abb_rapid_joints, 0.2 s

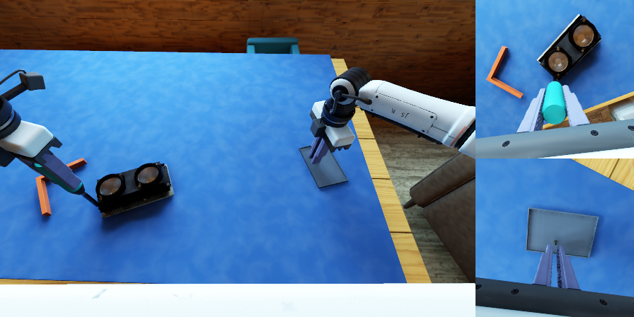R joints 64 35 -81 75 -109 79 117, 528 -231 38, 0 0 -100, -97 -23 0, 9. L joints 90 77 -99 116 -94 83 22, 380 369 173, -1 0 -100, -29 -96 0, 33. Torso joints 408. Base. Head 0 56. Camera 141 0 605, 56 0 -83, 0 -100 0
T_ROB_R: MoveAbsJ [64.4,35.2,-81.0,74.9,-108.8,79.0,116.5], vmax, fine, tool0;
T_ROB_R: g_MoveTo 9.4;
T_ROB_L: MoveAbsJ [90.4,77.3,-98.5,116.3,-93.8,82.7,22.1], vmax, fine, tool0;
T_ROB_L: g_MoveTo 33.4;
Set_torso [408.5];
Set_base [0.0,0.0,0.0];
Set_head [-0.1,56.0];

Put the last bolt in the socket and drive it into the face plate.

T_ROB_R: g_MoveTo 9.7;
T_ROB_L: MoveAbsJ [90.5,77.2,-98.4,116.5,-93.7,82.8,22.3], vmax, fine, tool0;
T_ROB_L: g_MoveTo 0.4;
Set_base [0.0,0.1,0.0];
